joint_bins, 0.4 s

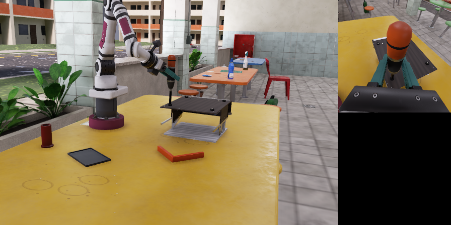R joints 39 14 124 37 88 18, 345 -13 1024, 43 75 -50, 87 -50 -1, 34. Camera 773 -1317 1193, -31 92 -23, 94 33 3

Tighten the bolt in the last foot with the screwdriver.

128 128 128 128 128 128 4
